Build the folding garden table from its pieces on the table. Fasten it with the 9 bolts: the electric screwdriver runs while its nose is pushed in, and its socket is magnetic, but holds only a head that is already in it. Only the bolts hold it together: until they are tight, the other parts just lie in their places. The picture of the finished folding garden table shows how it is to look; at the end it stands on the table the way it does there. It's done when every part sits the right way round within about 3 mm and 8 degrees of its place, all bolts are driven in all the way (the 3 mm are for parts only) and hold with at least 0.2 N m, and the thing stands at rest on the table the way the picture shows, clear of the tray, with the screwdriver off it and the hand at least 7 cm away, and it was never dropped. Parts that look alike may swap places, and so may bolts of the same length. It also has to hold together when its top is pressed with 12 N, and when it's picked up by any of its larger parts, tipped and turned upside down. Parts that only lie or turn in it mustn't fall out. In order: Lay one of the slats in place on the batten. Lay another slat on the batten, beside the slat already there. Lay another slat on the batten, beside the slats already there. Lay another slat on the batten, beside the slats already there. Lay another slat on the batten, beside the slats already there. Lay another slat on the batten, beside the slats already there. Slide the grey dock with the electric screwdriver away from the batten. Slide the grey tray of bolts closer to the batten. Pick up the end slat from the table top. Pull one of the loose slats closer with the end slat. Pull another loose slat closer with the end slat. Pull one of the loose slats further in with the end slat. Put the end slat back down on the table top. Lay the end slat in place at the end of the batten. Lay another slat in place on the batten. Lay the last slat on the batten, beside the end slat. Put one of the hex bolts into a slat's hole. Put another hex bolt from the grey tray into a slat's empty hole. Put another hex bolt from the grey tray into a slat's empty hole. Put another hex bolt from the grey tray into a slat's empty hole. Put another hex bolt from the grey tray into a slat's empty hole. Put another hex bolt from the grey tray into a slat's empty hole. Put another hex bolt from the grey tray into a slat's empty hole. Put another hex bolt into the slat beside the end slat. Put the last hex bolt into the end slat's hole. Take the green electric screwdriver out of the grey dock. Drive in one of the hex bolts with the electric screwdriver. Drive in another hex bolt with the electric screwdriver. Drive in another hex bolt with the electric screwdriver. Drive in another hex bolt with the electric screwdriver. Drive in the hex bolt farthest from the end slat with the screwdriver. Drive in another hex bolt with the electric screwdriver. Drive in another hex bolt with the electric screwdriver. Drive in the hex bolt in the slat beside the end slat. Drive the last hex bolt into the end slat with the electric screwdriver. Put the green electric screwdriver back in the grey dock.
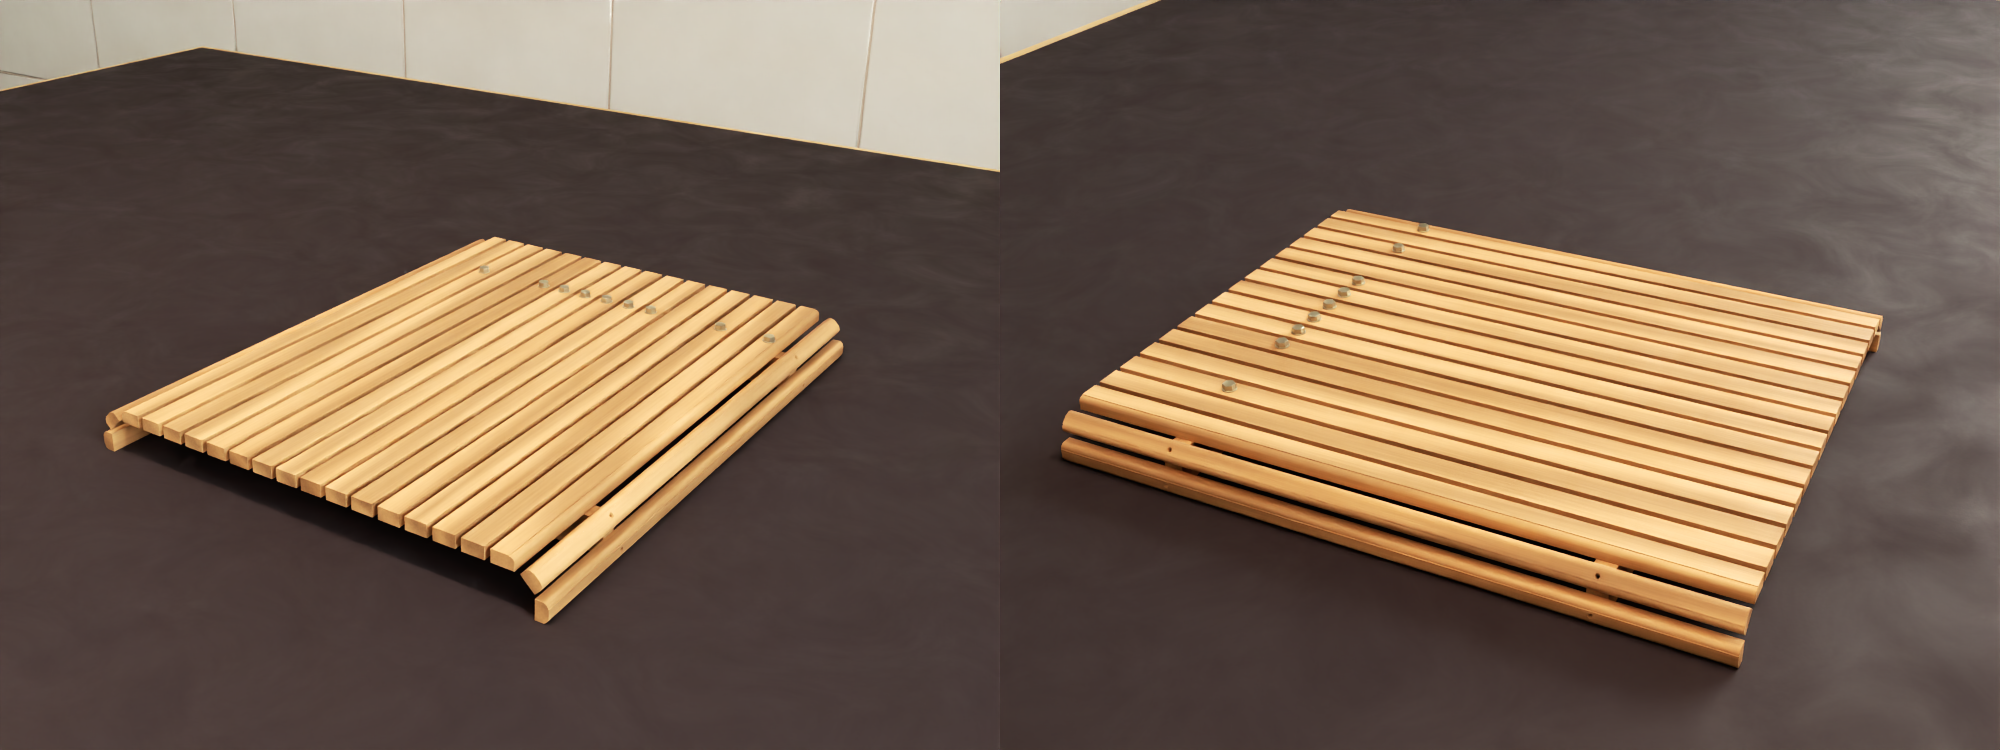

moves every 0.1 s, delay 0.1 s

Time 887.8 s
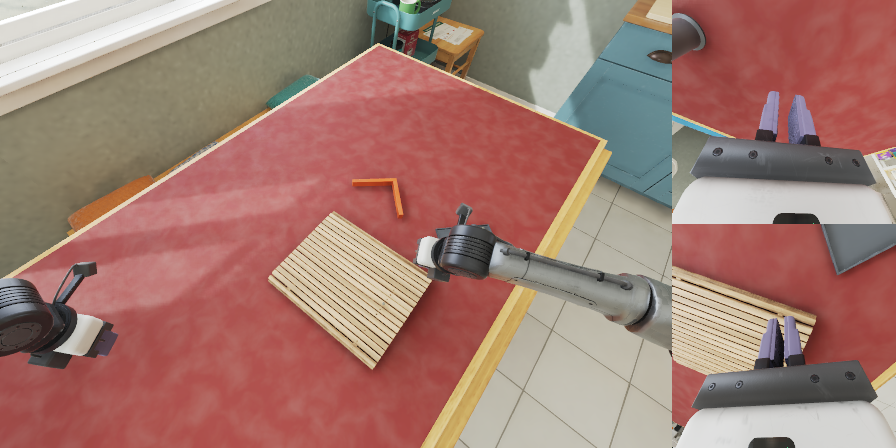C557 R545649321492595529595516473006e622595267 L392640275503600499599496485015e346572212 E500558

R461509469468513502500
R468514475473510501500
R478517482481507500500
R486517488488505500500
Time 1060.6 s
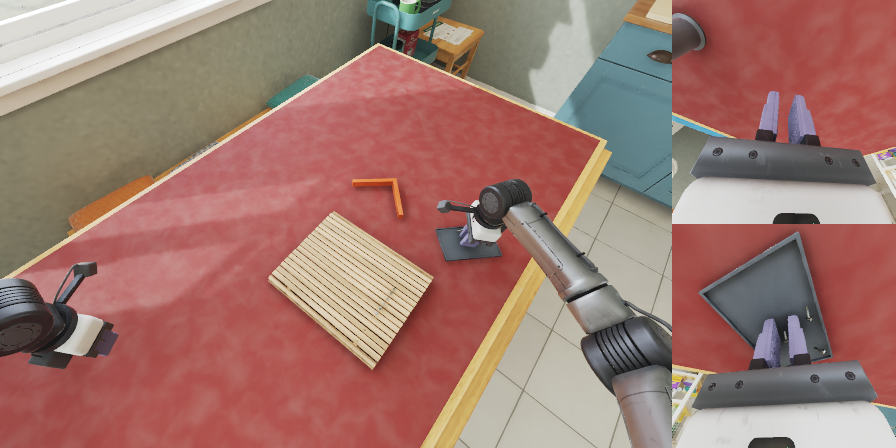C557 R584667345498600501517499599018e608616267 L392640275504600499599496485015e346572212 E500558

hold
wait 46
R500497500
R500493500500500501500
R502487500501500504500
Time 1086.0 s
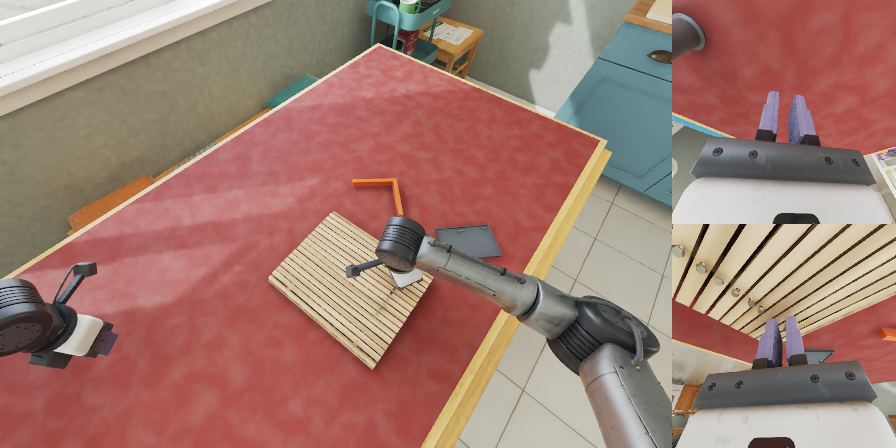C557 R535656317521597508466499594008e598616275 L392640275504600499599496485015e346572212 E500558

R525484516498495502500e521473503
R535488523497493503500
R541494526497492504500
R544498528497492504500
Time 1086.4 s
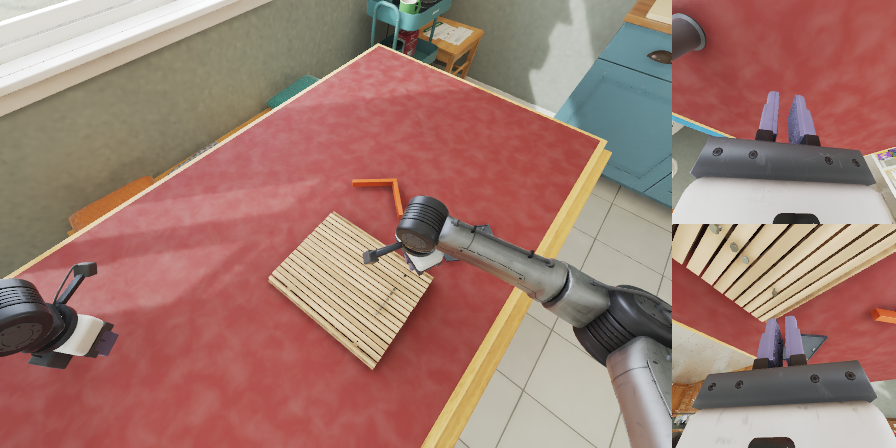C557 R545650323518598507459501591008e605608276 L392640275504600499599496485015e346572212 E500558

R547500530497491504500
R548501531497491504500
R547502530497491504500e511488497
R545505528498491504500
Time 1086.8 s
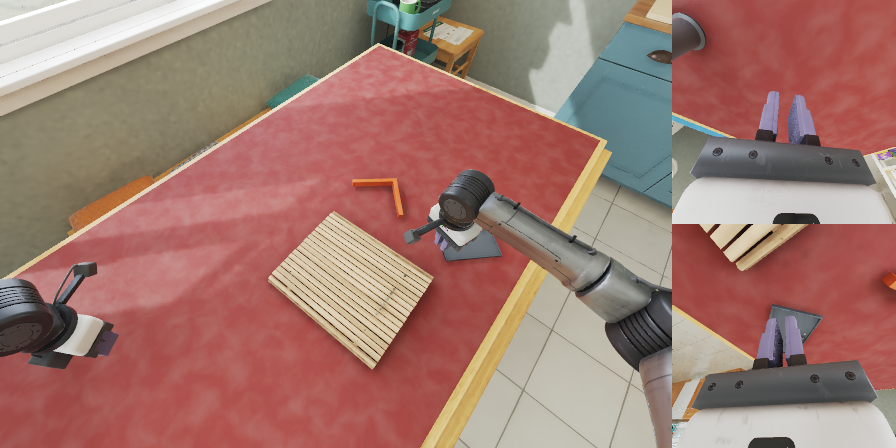C557 R564649336511599504448503585008e612603273 L392640275504600499599496485015e346572212 E500558

R545509529498490504500
R545513528498491504500
R542517527498491504500
R539519526498492504500
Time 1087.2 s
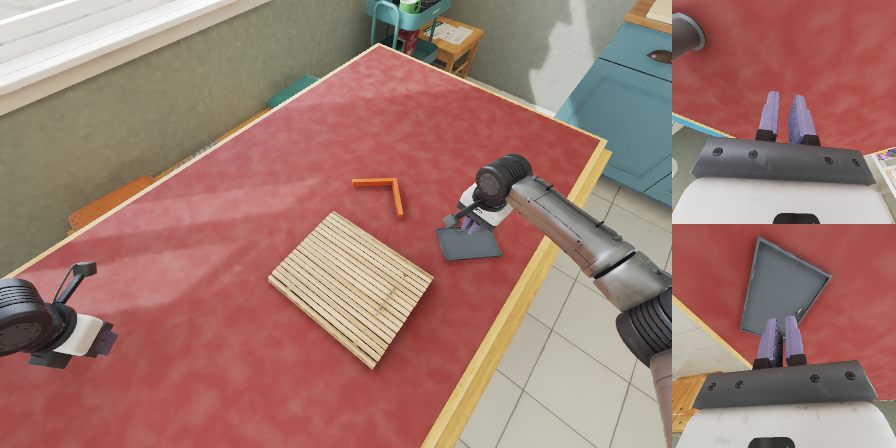C557 R583653348505600501437502577008e612600274 L392640275504600499599496485015e346572212 E500558

R535518523499492504500
R529515520499493503500
R521511514500495502500
R512507508500497501500
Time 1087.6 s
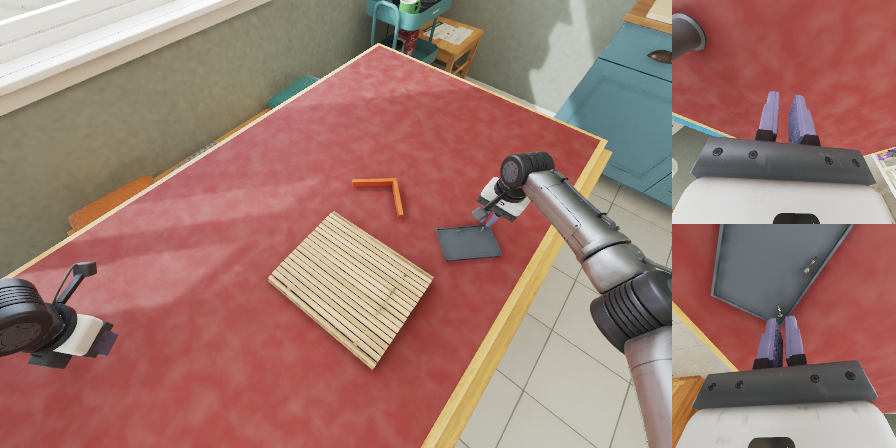C557 R599660358498600498428500570008e604600280 L392640275503600499599496485015e346572212 E500558

R505504503
hold
hold
hold
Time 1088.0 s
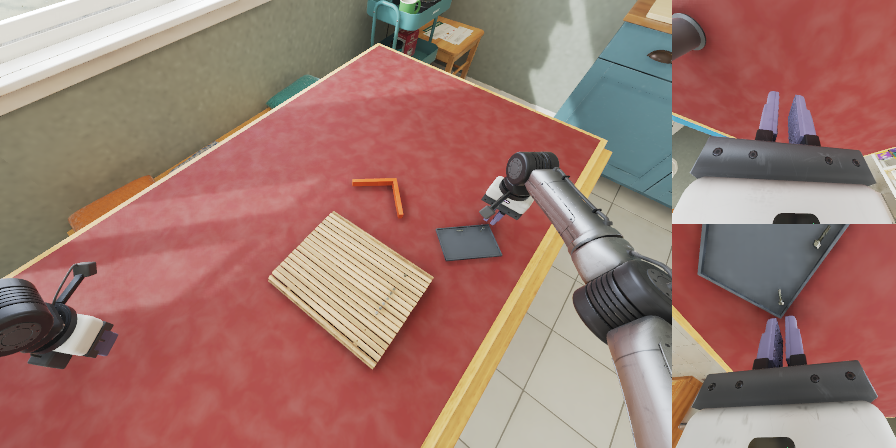C557 R602662360497600498427499568008e600600282 L392640275503600499599496485015e346572212 E500558

hold
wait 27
R497501497
R493503493500501500500
R488505487
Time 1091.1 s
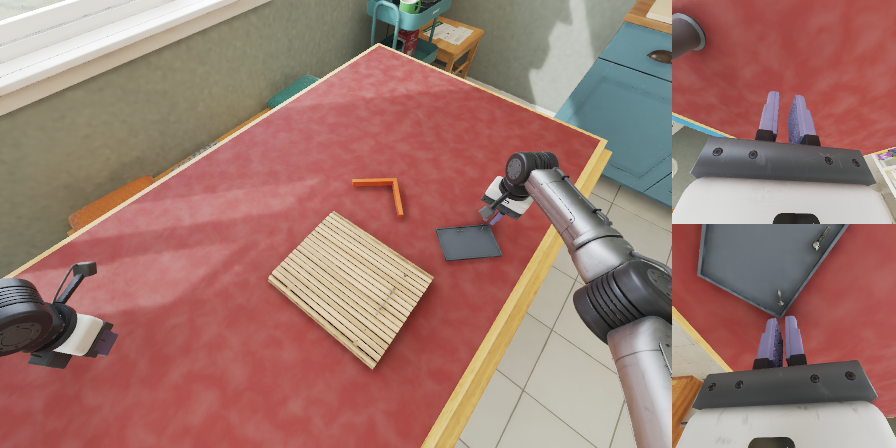C557 R601662360498600498427500568008e601600282 L392640275504600499599496485015e346572212 E500558

R485506483500501500500
R484507482500501500500
R486508485
R491508491500501500500
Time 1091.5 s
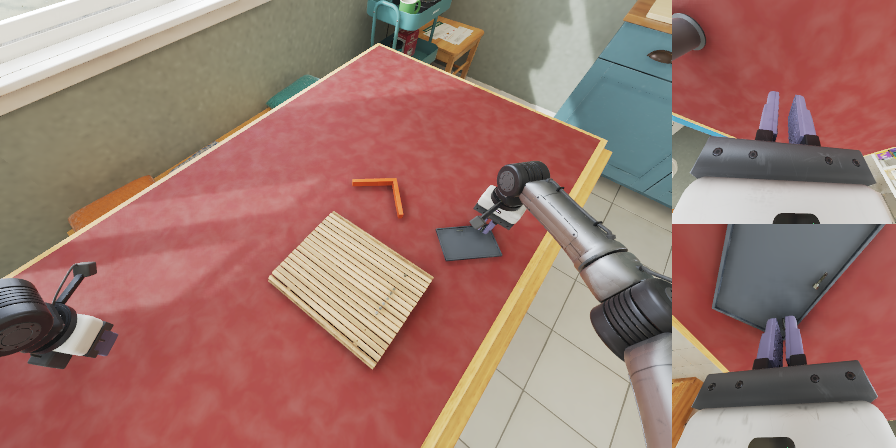C557 R596664354498600498428500569008e608603276 L392640275504600499599496485015e346572212 E500558

R496507496
R499505498
R500503499
hold
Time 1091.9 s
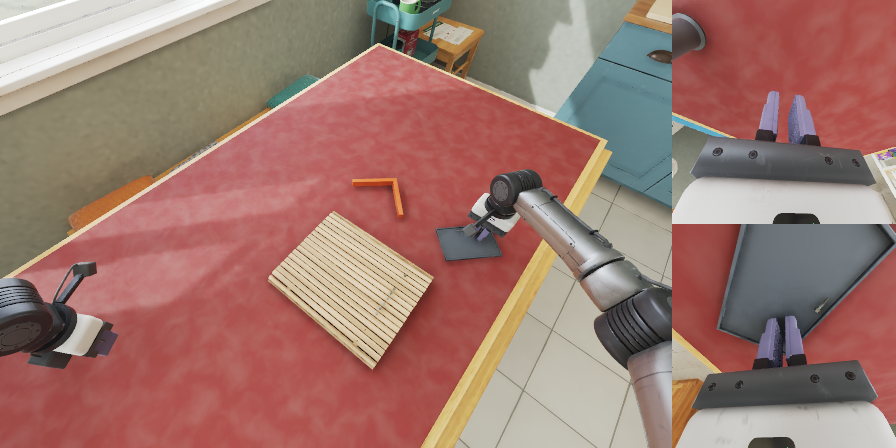C557 R593667351498600498428500570008e609605274 L392640275504600499599496485015e346572212 E500558

R501500500500500500492
hold
hold
hold
hold
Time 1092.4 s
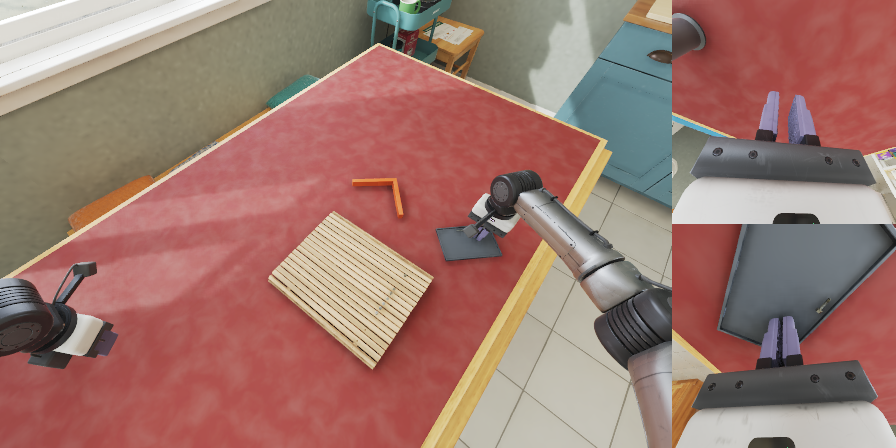C557 R593667351498600498428500570003e609605274 L392640275504600499599496485015e346572212 E500558

hold
hold
hold
hold
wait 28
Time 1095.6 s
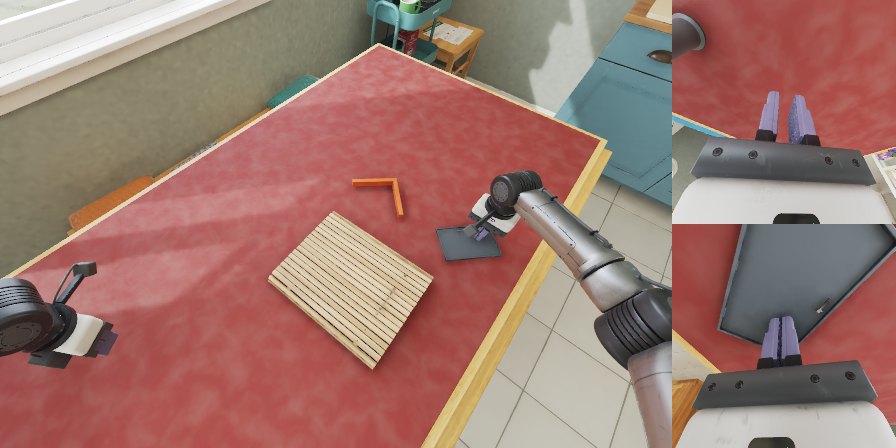C557 R593667351498600498428500570002e609605274 L392640275504600499599496485015e346572212 E500558

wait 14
R500498500
R499495500500501500500
R499491500500505500500
R497488498500510500500
R495487496500520500500
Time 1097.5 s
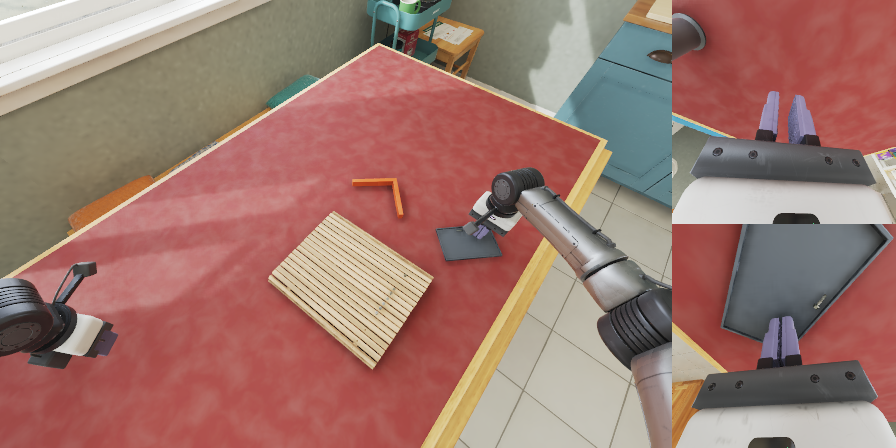C557 R593665351498600498432500573002e610605274 L392640275504600499599496485015e346572212 E500558

R493488494500529500500
R491492493500536500500
R490497493500538500500e506502493
R490503493500539500500
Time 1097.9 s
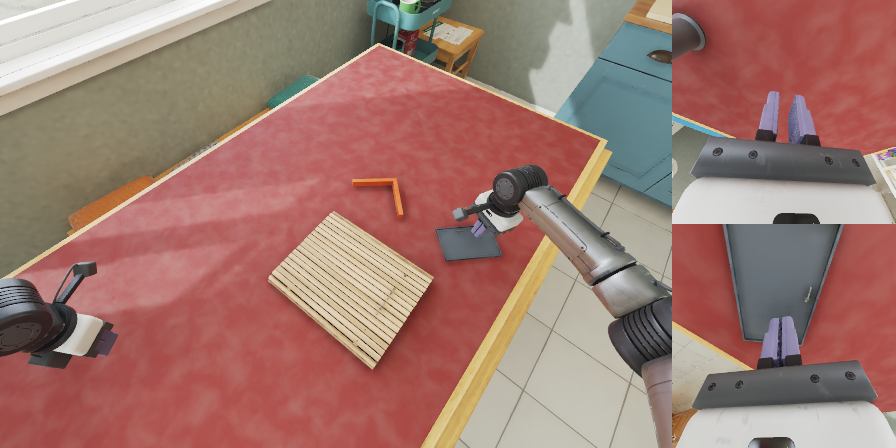C557 R590660348498600500469500595002e613605271 L392640275504600499599496485015e346572212 E500558

R491508492500538501500
R493511494500531501500
R495512496500522501500
R497510499500512500500
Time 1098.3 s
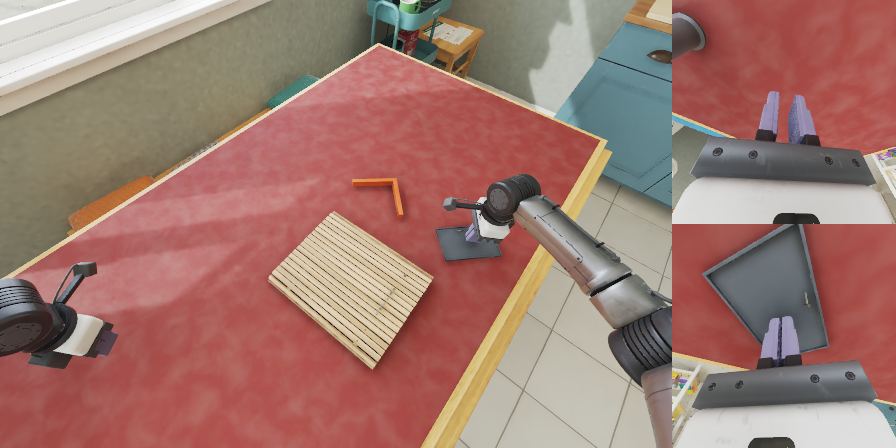C557 R586664345497600501521500598002e613609268 L392640275504600499599496485015e346572212 E500558

R499508499
R500506500
R500504500
hold
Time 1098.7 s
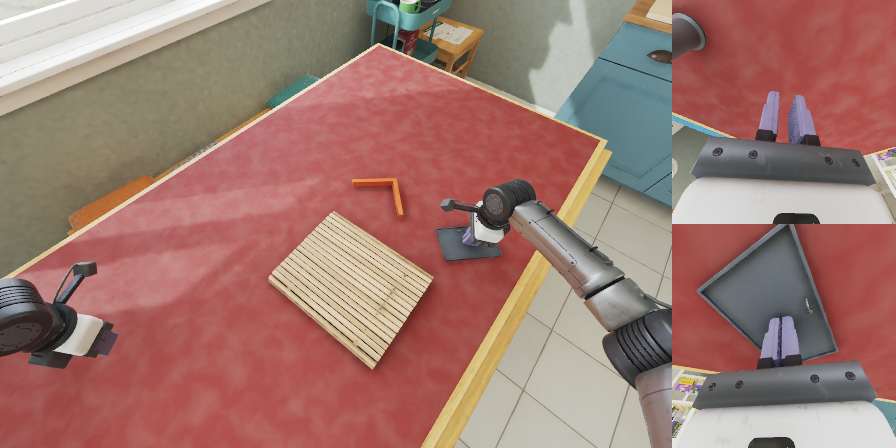C557 R586667345497600501524500597002e613610268 L392640275504600499599496485015e346572212 E500558

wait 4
R500500500500500500514
R500500500500500500509
hold
hold
hold
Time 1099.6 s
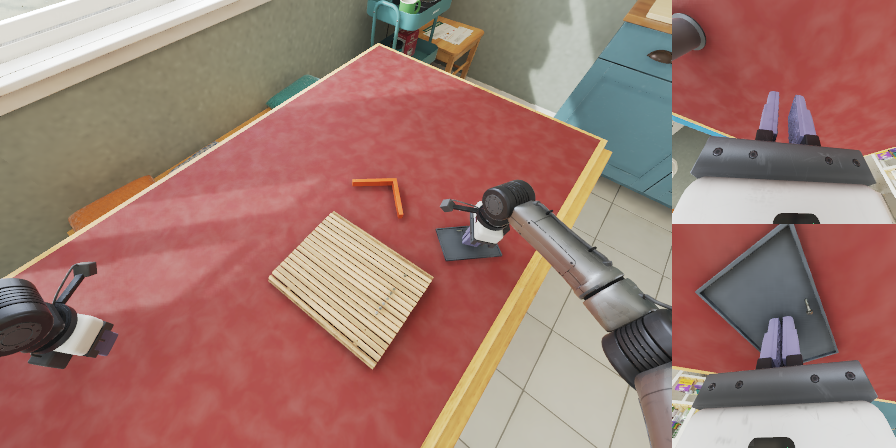C557 R586667345498600501524500597008e613610268 L392640275504600499599496485015e346572212 E500558

hold
hold
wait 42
R500499500
R500497500
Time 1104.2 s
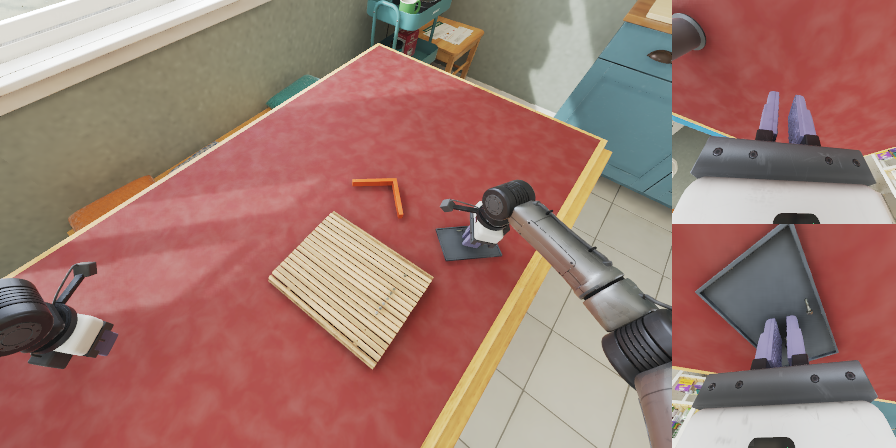C557 R586667345498600501524500597011e613610268 L392640275504600499599496485015e346572212 E500558

R500493500500500501505
R501488500501500503500
R503483500502500507500
R508477498503501514500
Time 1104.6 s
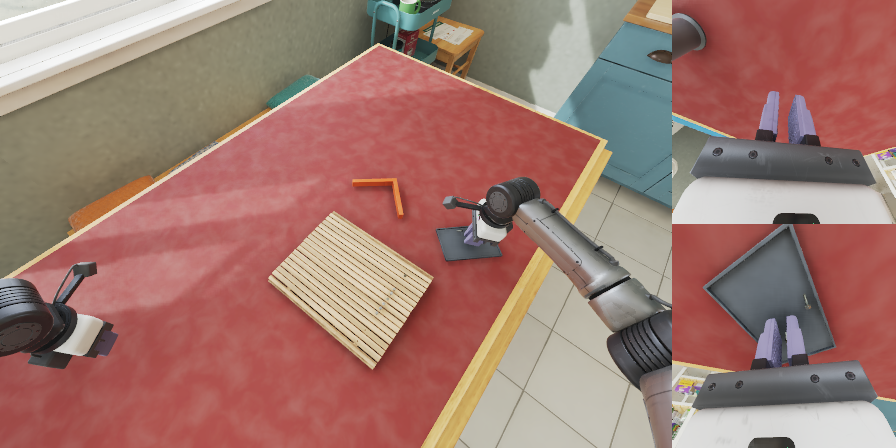C557 R586664345494600502524499597011e614609267 L392640275504600499599496485015e346572212 E500558

R513475497505500521500
R518478495506500528497
R520484495507500533500e519502476
R521494494508500535500
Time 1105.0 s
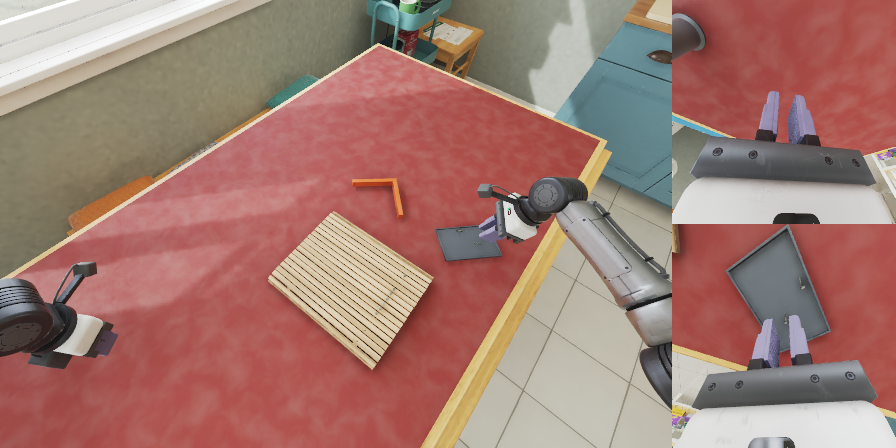C557 R592654343462592509524501597016e621608260 L392640275504600499599496485015e346572212 E500558

R522502495508500534500
R519510495507501530500
R514513496506501525500
R510512497505500518500
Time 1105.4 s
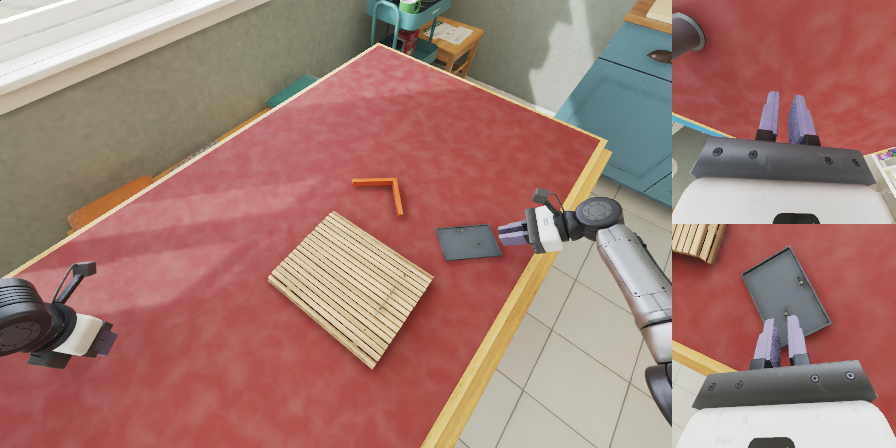C557 R601657341423561518525502597013e622615254 L392640275504600499599496485015e346572212 E500558

R506508499503500511500
R502503500501500505500
hold
R500500500
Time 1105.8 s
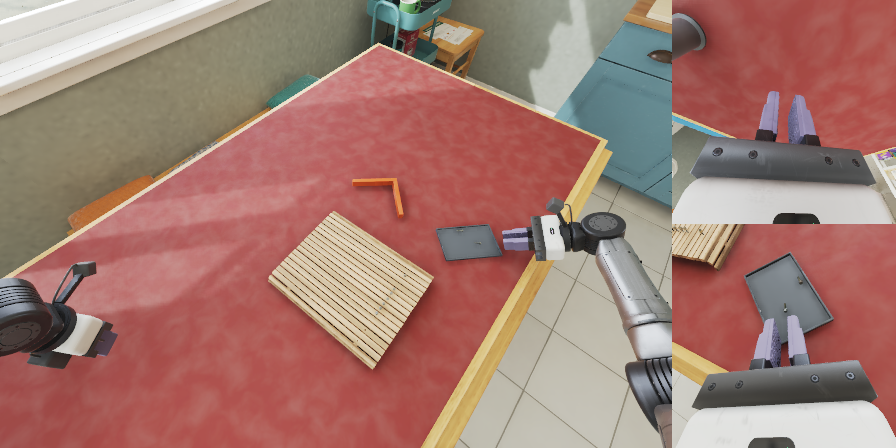C557 R603659341417552520524502597013e620617255 L392640275503600499599496485015e346572212 E500558

hold
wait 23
R498501501
R494502502
R487503503
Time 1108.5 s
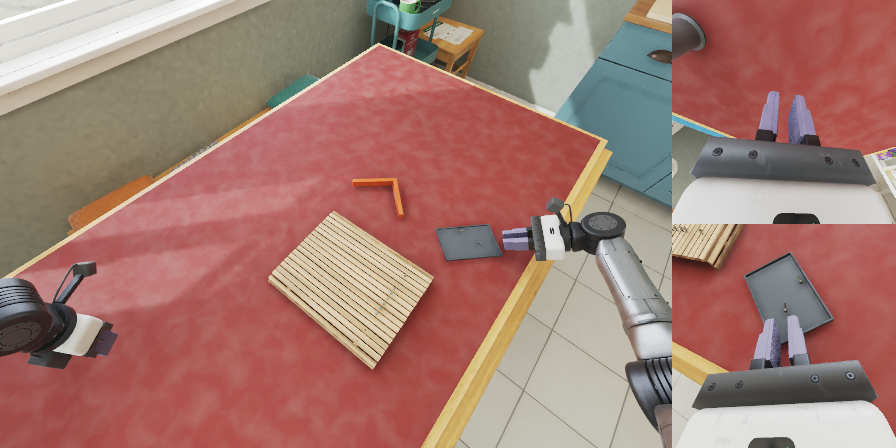C557 R603659341417552520524502597013e619617256 L392640275504600499599496485015e346572212 E500558

R480504505
R477506506500501500500
R476507506
R481508504
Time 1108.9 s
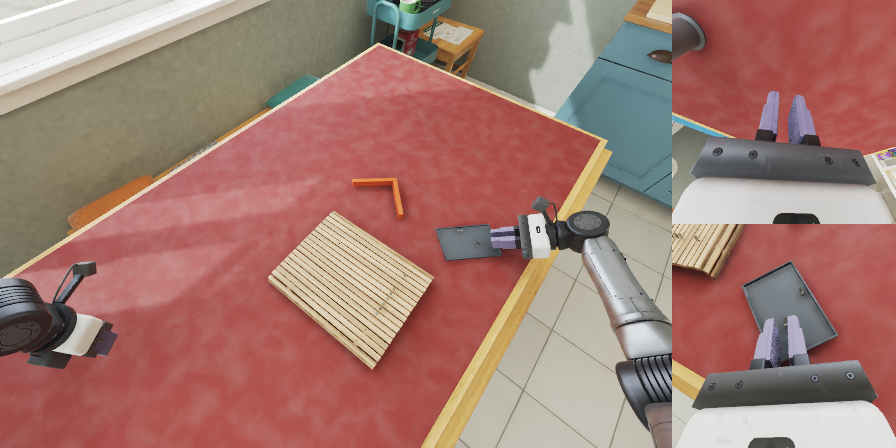C557 R595660343417552520525502597013e617619256 L392640275503600499599496485015e346572212 E500558

R488508502
R496507501
R500505501
hold
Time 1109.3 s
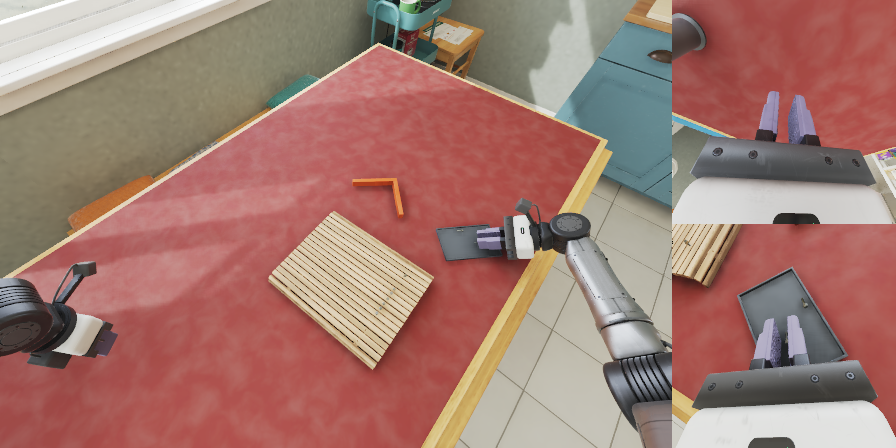C557 R590664344417552520525502597013e615621257 L392640275503600499599496485015e346572212 E500558

hold
R499501499
R499501499500500500487
hold
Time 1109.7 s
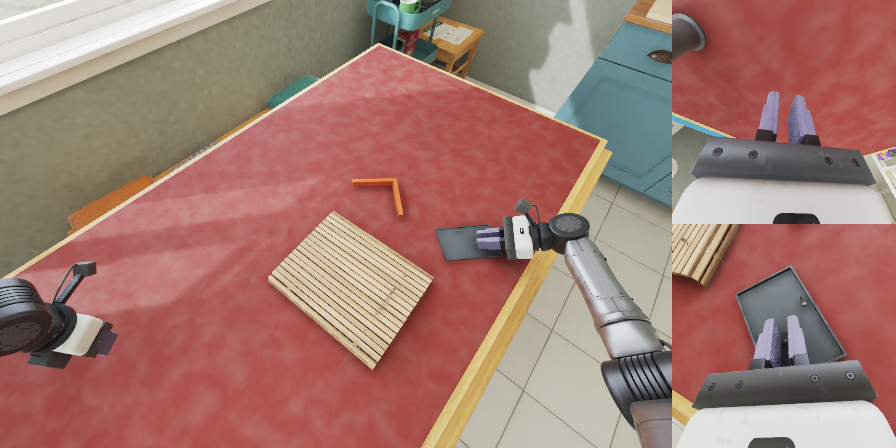C557 R590664344417552520525502597013e615621257 L392640275504600499599496485015e346572212 E500558

hold
hold
hold
hold
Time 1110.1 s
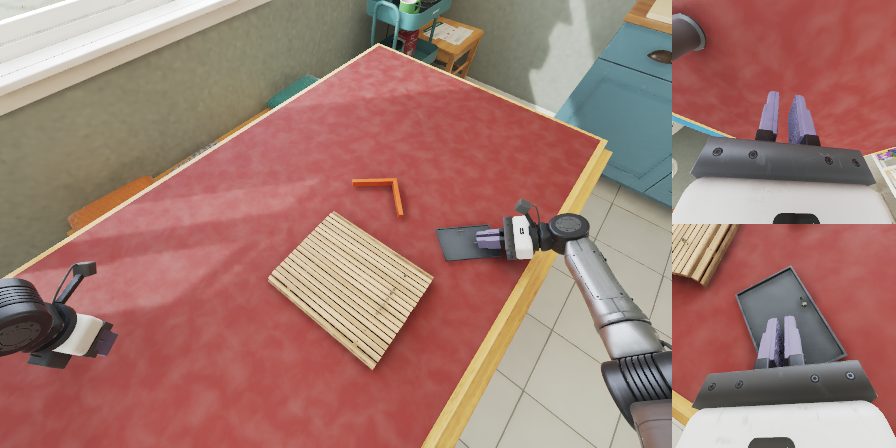C557 R590664344417552521525502597006e615621257 L392640275504600499599496485015e346572212 E500558

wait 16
R500499499
R500496499
R499490500501500500500
R498482499503498498500
R495477497508494496500
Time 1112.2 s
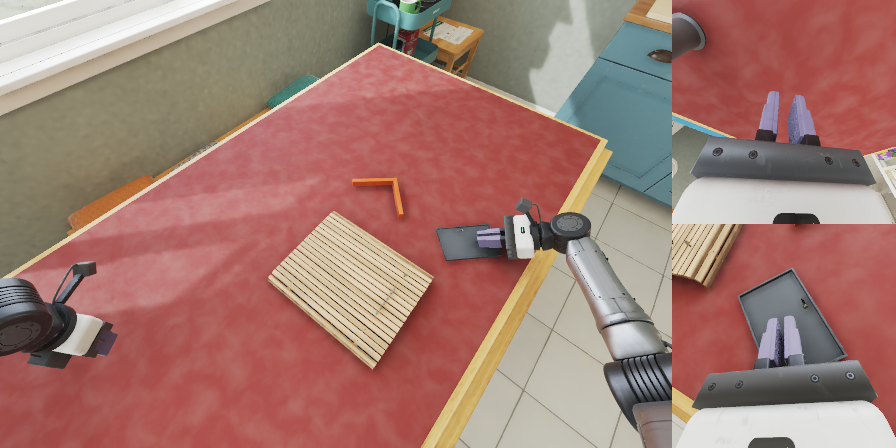C557 R589662344417552521525502597006e616621256 L392640275504600499599496485015e346572212 E500558

R491477493515488492500
R485479489522483489500e513492489
R481482487527478486500
R479486485531473484500
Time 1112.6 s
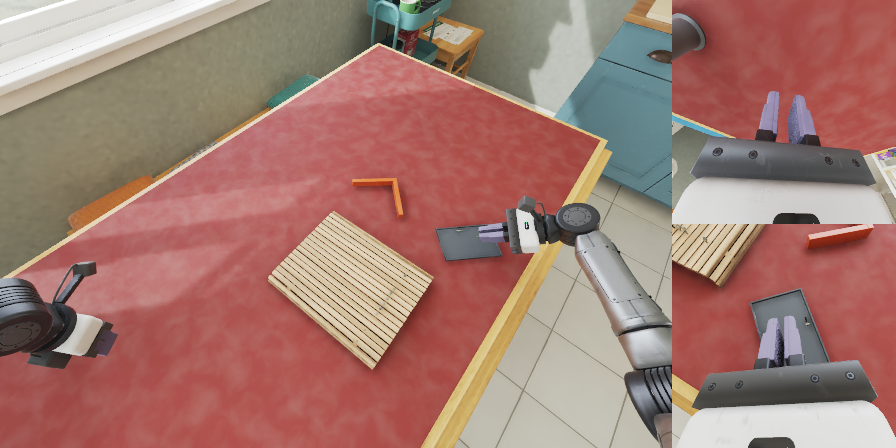C557 R586653341420557519509480598006e621618252 L392640275504600499599496485015e346572212 E500558

R477491485532470483500
R476494484532468483500
R475498483532466483500
R475500483531464484500
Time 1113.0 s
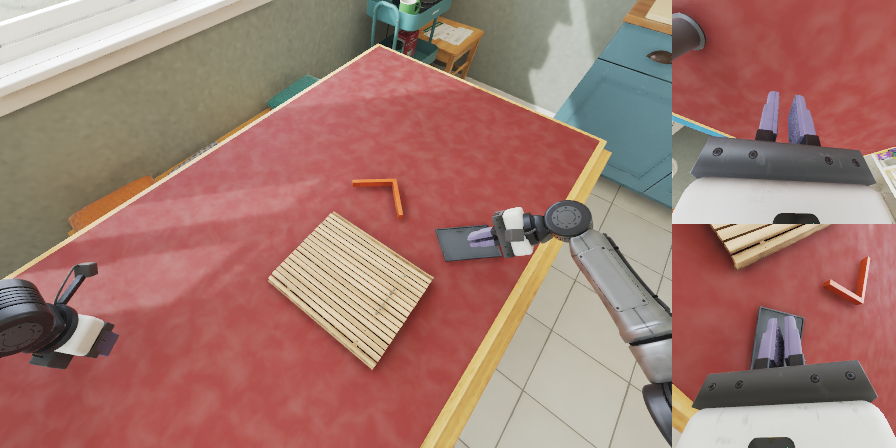C557 R576649335428567516462442572006e624618248 L392640275504600499599496485015e346572212 E500558

R476501484529463485500
R477501485527463486500
R477501485525463486500
R477500484524462487500
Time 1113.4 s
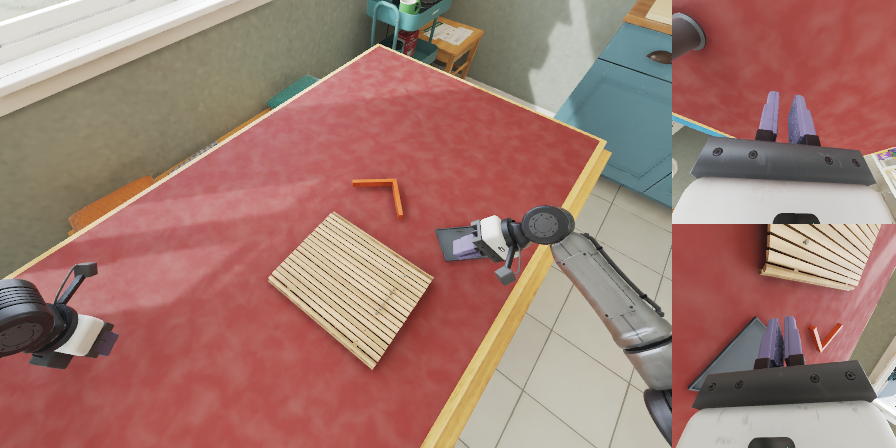C557 R566649329437577511424436513006e624618248 L392640275504600499599496485015e346572212 E500558

R477500484523461488500
R477500483522460489500
R477500484520459489500
R477500484519459489500e495495513
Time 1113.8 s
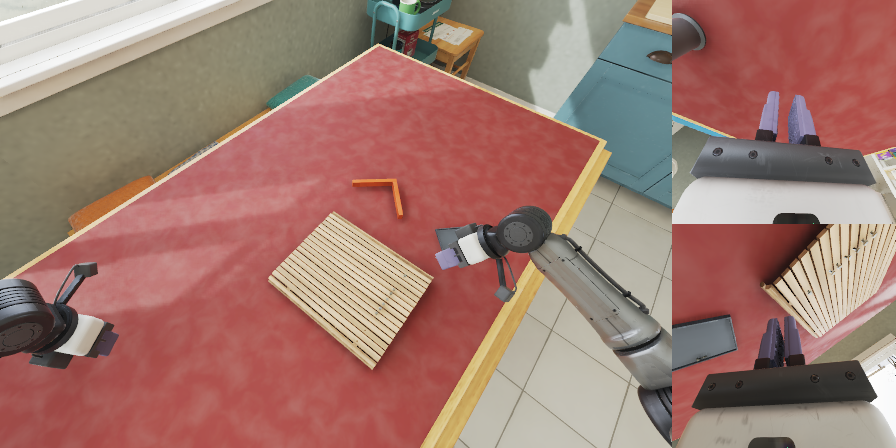C557 R556649322447584505426456449006e623617250 L392640275504600499599496485015e346572212 E500558

R477500484517458490500
R477499484516458491500
R477500484514457491500
R476501484513456492500
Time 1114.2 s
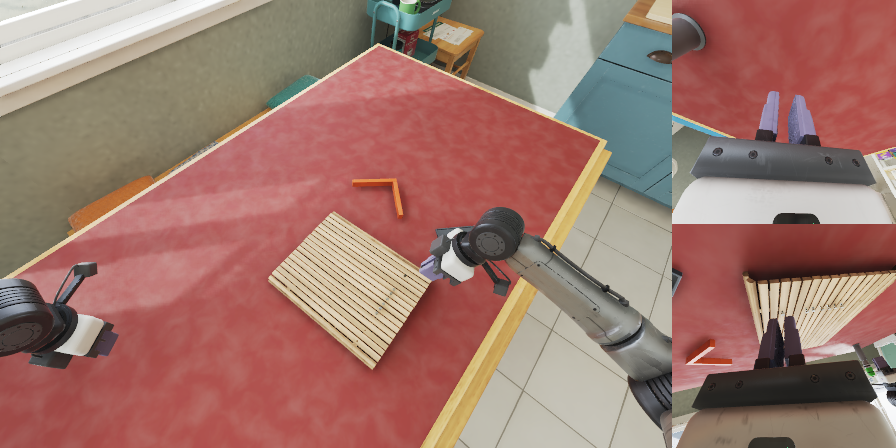C557 R546648315458591499467484407006e620616256 L392640275504600499599496485015e346572212 E500558

R477501485512455492500
R477501485510455493500
R477501484508455494500
R476501484507454494500
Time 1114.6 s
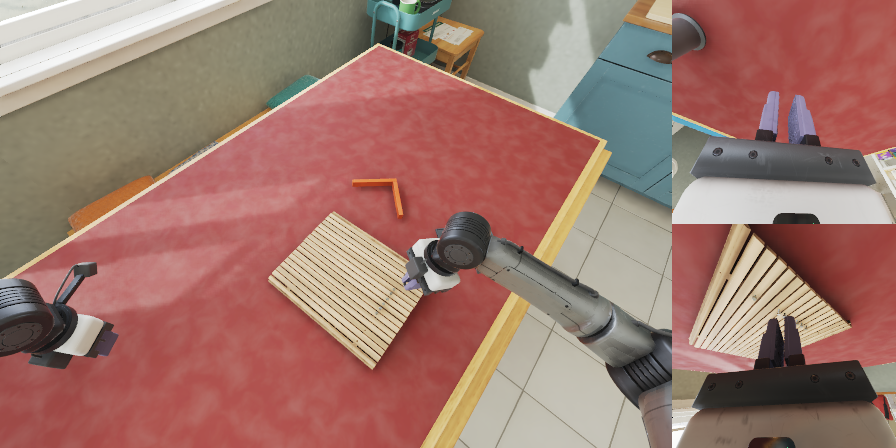C557 R536649308472596493530502405006e614615263 L392640275503600499599496485015e346572212 E500558

R476501483506451494500
R476501483504450495500
R476501484502451496500
R477502484500453497500
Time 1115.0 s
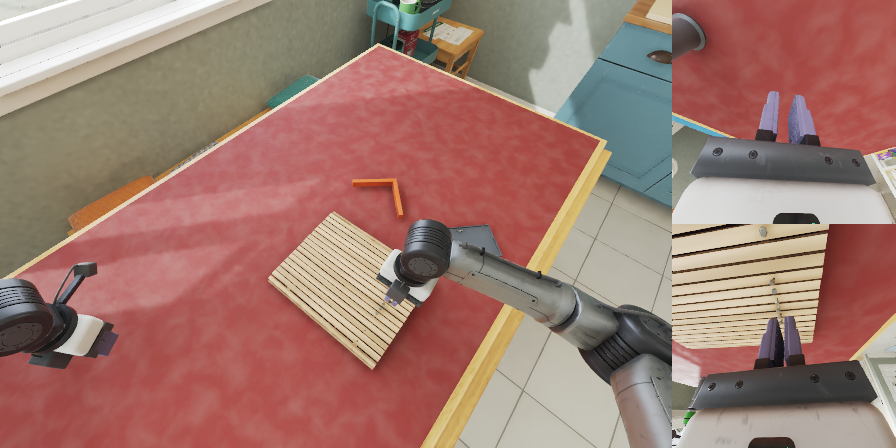C557 R526649301488598487585503447006e605614271 L392640275503600499599496485015e346572212 E500558

R477504484499453497500
R478506484497455497500
R480509486496459498500
R483512489496465499500
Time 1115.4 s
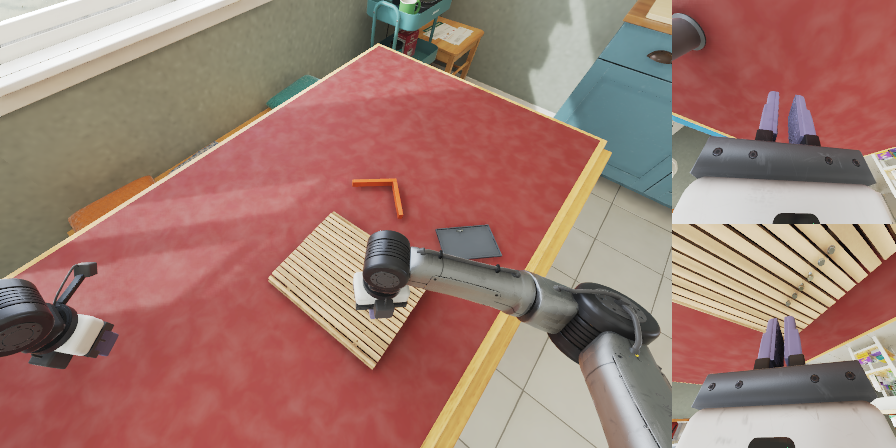C557 R516651294504598482599499513006e594612279 L392640275503600499599496485015e346572212 E500558

R489514492497476499500
R494514495498486500500
R498512497499494500500
R500508500500498500500
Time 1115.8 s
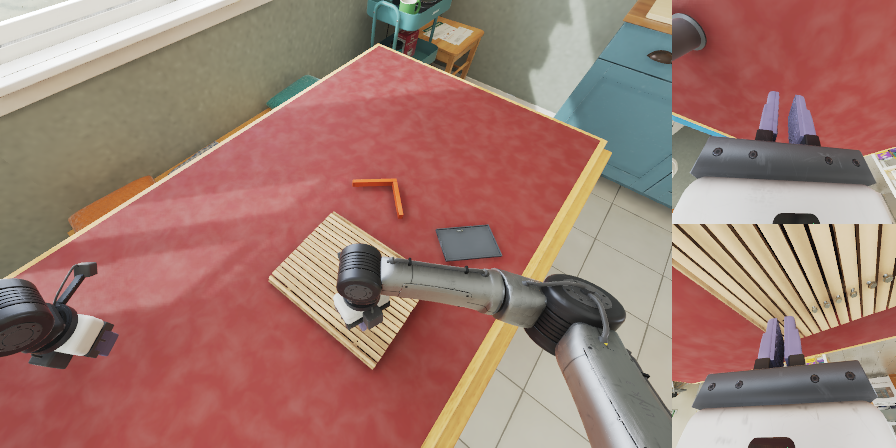C557 R511656290512597480587499549006e587613282 L392640275503600499599496485015e346572212 E500558

hold
hold
hold
hold
hold
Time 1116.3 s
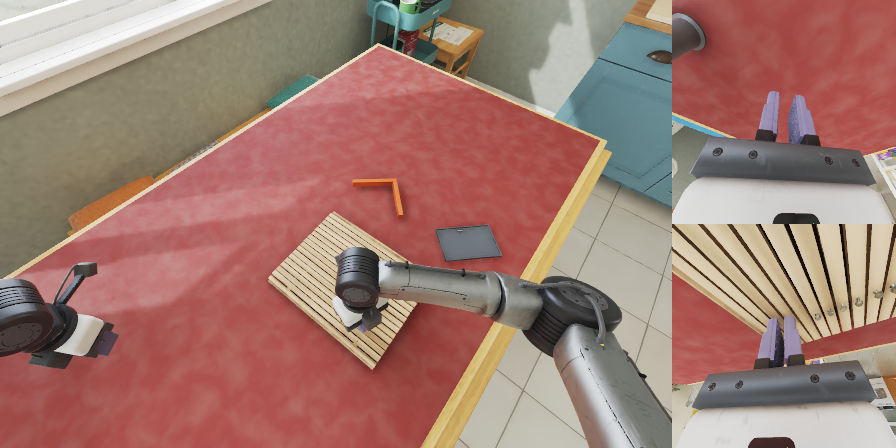C557 R511658290512597481586499550006e587614282 L392640275504600499599496485015e346572212 E500558

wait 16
R500501500
R499502500
R499503500
R499504500
R500504500
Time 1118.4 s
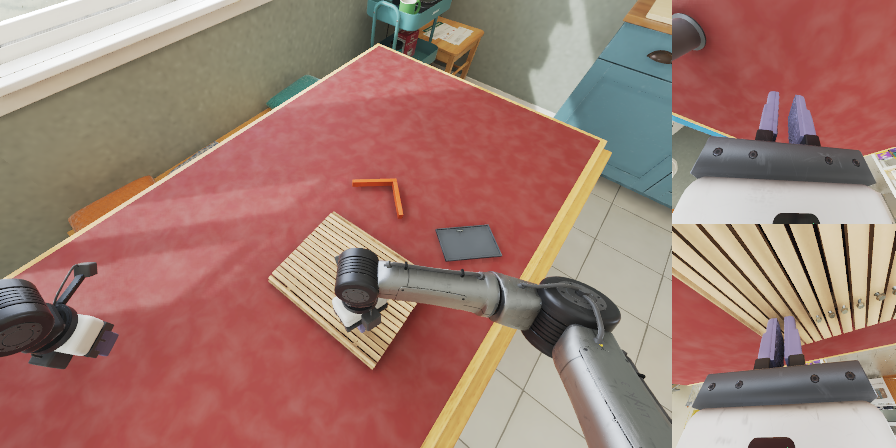C557 R511659290512597481586499550006e586614282 L392640275504600499599496485015e346572212 E500558

R500503500
R500502500
hold
hold
